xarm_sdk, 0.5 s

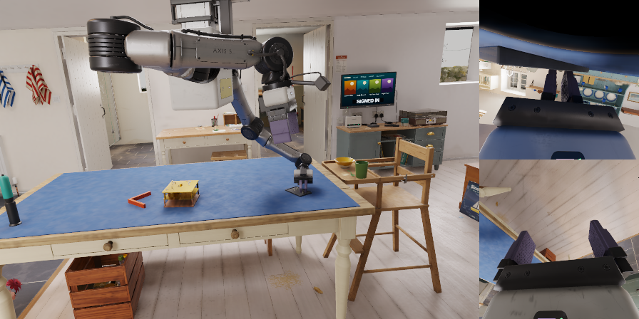R 330 -499 453, 17 -3 -98, -17 -99 0, 94. L 392 269 25, -3 -82 -58, 100 -4 0, 12. Base. Camera 345 -1217 587, -17 95 -26, 99 16 -5
right.set_servo_cartesian([329.9, -498.8, 453.2, 179.9, -10.1, -9.9])
right.set_gripper_position(850)
left.set_servo_cartesian([391.7, 269.0, 25.4, -180.0, 54.8, 87.9])
left.set_gripper_position(110)
base.move(0.0, 0.0, 0.0)

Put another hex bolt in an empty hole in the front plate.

right.set_servo_cartesian([329.7, -499.0, 453.1, 179.8, -10.1, -9.9])
left.set_servo_cartesian([390.9, 268.9, 24.5, -179.9, 54.8, 88.0])
left.set_gripper_position(1)
